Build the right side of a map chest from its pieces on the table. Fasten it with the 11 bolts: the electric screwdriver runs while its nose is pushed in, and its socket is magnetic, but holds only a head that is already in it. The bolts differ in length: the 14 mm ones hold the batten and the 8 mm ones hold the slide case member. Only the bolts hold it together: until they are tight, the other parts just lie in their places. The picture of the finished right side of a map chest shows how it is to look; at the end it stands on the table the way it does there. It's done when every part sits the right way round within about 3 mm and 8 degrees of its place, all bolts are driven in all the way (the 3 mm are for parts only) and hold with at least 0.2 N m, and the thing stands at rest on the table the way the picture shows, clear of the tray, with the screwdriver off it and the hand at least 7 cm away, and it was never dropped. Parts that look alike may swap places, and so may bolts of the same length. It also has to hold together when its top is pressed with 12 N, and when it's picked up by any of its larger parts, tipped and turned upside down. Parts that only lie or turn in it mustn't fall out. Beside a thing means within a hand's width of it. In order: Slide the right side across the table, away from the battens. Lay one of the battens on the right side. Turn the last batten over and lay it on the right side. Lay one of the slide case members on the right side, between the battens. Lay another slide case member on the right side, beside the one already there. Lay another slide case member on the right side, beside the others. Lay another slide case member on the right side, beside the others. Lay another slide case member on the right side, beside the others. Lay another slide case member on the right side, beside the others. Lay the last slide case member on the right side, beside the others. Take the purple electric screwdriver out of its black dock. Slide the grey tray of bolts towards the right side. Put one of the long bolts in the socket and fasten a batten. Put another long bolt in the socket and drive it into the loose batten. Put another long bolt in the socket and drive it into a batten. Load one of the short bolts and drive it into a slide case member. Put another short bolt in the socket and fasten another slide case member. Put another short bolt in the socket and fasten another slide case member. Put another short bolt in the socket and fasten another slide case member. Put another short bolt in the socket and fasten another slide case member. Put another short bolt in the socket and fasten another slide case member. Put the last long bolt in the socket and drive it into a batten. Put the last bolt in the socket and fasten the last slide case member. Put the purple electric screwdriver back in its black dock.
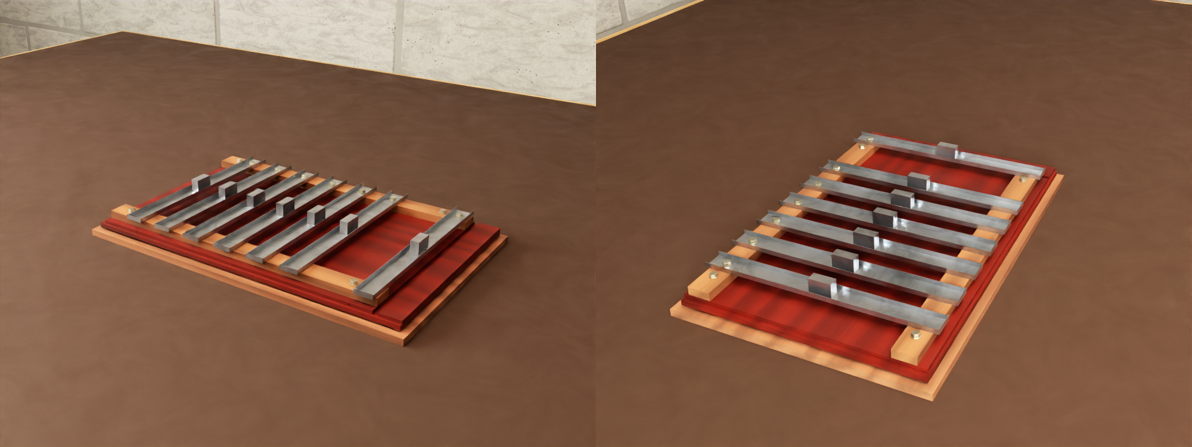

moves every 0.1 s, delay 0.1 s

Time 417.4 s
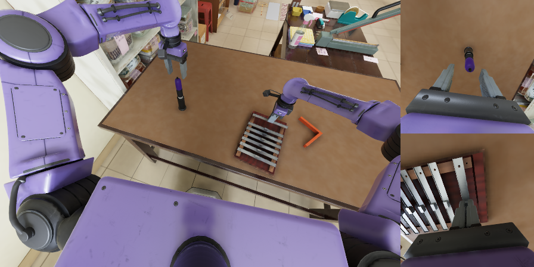C562 R594650353500600499547500589007e614563278 L475601381499600500409499543059e426536314

R500500500
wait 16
R501500502
R502500504
R502501507
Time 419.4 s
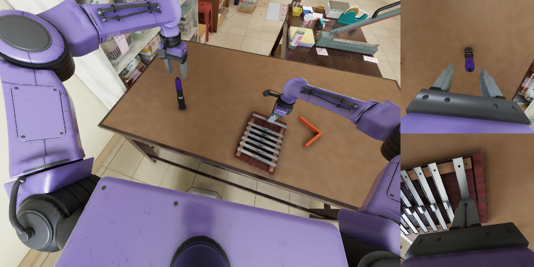C562 R594650353500600499546500589007e614563279 L475601381499600500409499543059e426536314

R503503509
R503507508501500500500
R503509507
R502509504
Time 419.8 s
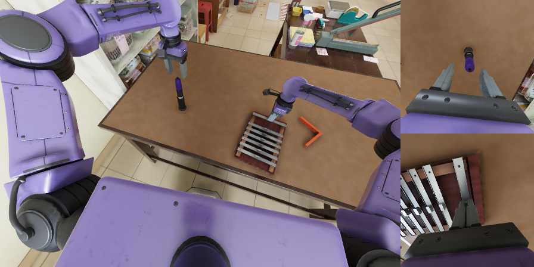C562 R595652356500600500546500589007e612564280 L475601381499600500409499543059e426536314

R501507502
R500505500
R500503499
hold
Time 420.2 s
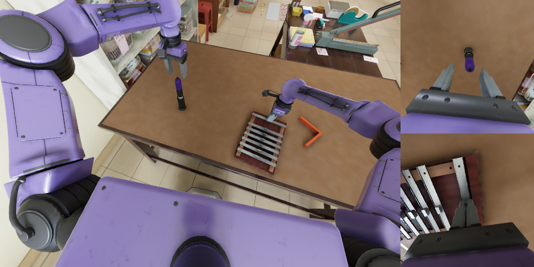C562 R595654357500600500547500589007e611565281 L475601381499600500409499543059e426536314

hold
hold
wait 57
R500501500500500500514 L500499500
R500501500500500500512 L499497500500499500500
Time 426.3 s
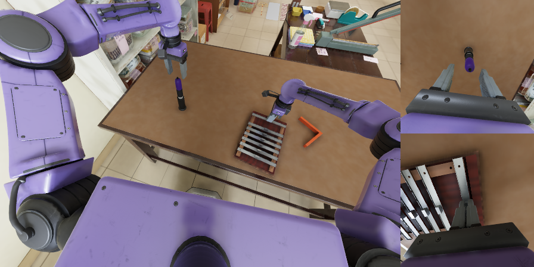C562 R595654356500600500547500589007e611565281 L475601381500600500409499543059e426536314

L498495501
hold
R500498500
R500495500 L499499500
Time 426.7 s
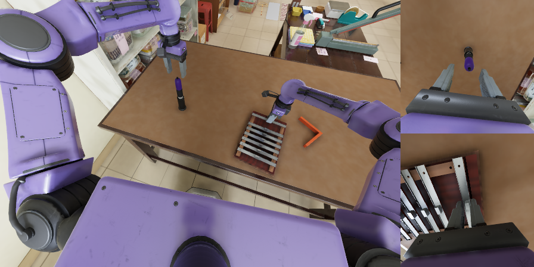C562 R595654356500600500546500589019e611565281 L475600381500600500409500542059e426536314

R498490498500499500500
R495484493500495500500
R490479486500488500500e511490487
R485477476500479500500
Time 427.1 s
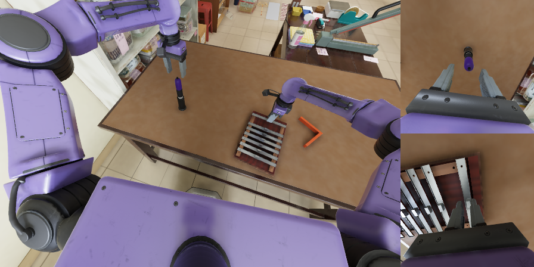C562 R594651355500600500544500590019e612564280 L474600381499600500409499542059e426536314

R479476466499470500500
R472475457499462500500
R469474452499458500500e520488471
R468476452499459501500
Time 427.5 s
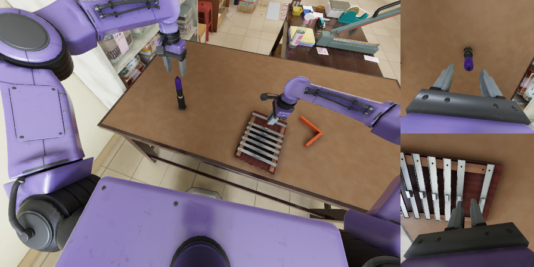C562 R587642345500600501513499599019e617558274 L474599382499600500409499542059e426535314

R472480457499464501500
R478485467499473500500
R485490478499481500500
R492494488
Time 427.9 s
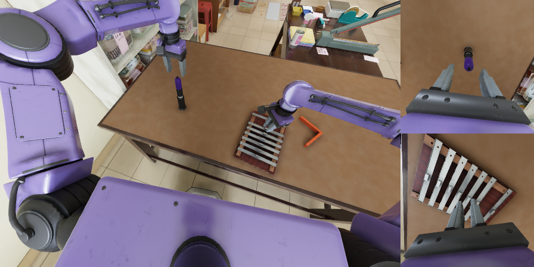C562 R579636332500600501475499597019e622556265 L474599382500600500409499542059e426535314

hold
hold
hold
hold
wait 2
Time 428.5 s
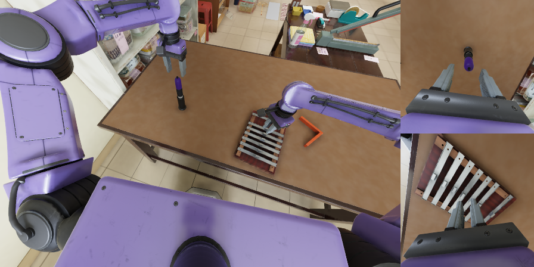C562 R577635330500600500469500595019e623555264 L475599382500600500409499542059e426535314

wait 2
L500501500
L500503502
L499509503
L499516505
L498525505
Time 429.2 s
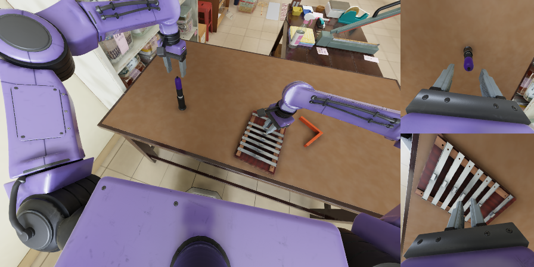C562 R577635330500600500469500595019e623555264 L474600382500600500409500542059e426536314

L498531506
L499536505e499517508
L499539503
L500538501
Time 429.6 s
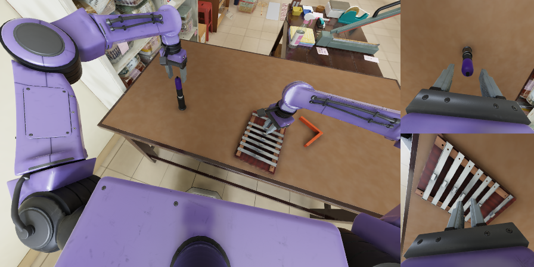C562 R577635330500600500469500595019e623555264 L474610384499600500409499542059e427540316

L500534499
L500528498
L500522498
L500516499
